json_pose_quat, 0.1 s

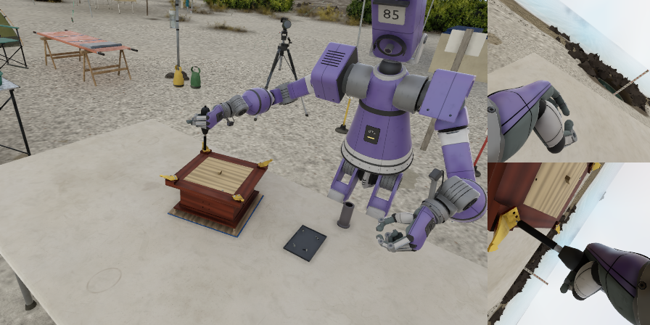R 431 -580 276, 64 -76 -10, 75 65 -9, 0, tips 12 50 118, 20 32 117, 7 41 73, -10 38 70. L 527 190 246, 28 -83 -48, -87 -43 24, 3, tips 18 -34 106, 18 -60 108, 6 -44 74, -10 -40 66. Base. Camera 1226 280 763, -70 -51 -49, -62 78 7
{"right": {"position": [0.431, -0.580, 0.276], "rotation": [0.596, 0.282, 0.685, -0.309], "gripper": 0.000, "thumb": [0.012, 0.050, 0.118], "index": [0.020, 0.032, 0.117], "middle": [0.007, 0.041, 0.073], "ring": [-0.010, 0.038, 0.070]}, "left": {"position": [0.527, 0.190, 0.246], "rotation": [0.354, 0.759, -0.401, 0.370], "gripper": 0.003, "thumb": [0.018, -0.034, 0.106], "index": [0.018, -0.060, 0.108], "middle": [0.006, -0.044, 0.074], "ring": [-0.010, -0.040, 0.066]}, "base": [0.000, 0.000, 0.000]}

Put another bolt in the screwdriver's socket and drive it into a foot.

{"right": {"position": [0.431, -0.581, 0.271], "rotation": [0.597, 0.282, 0.684, -0.310], "thumb": [0.029, 0.070, 0.106], "index": [0.022, 0.024, 0.112], "middle": [0.007, 0.041, 0.069], "ring": [-0.010, 0.039, 0.065]}, "left": {"position": [0.527, 0.189, 0.246], "rotation": [0.354, 0.760, -0.401, 0.370], "thumb": [0.018, -0.034, 0.107], "middle": [0.006, -0.043, 0.073], "ring": [-0.010, -0.040, 0.065]}}
